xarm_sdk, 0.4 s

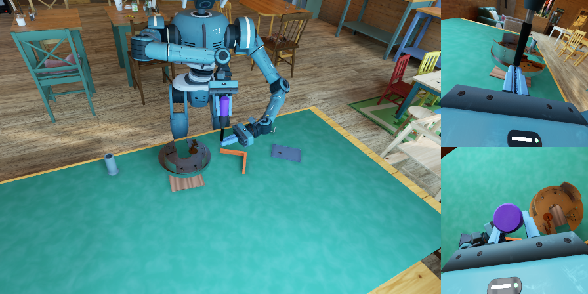R 534 30 303, 57 -2 -82, -4 -100 0, 35. L 527 39 143, 25 -95 -17, -97 -26 0, 3. Base. Camera 1368 -167 876, -73 17 -66, 18 98 6
right.set_servo_cartesian([533.8, 29.8, 303.2, -179.8, -34.8, -2.2])
right.set_gripper_position(267)
left.set_servo_cartesian([527.4, 39.5, 142.8, -180.0, -80.1, -75.0])
left.set_gripper_position(20)
base.move(0.0, 0.0, 0.0)

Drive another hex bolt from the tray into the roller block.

right.set_servo_cartesian([533.2, 30.6, 302.6, -180.3, -35.0, 14.4])
right.set_gripper_position(5)
left.set_servo_cartesian([527.3, 39.4, 143.6, -179.9, -80.3, -75.1])
left.set_gripper_position(3)
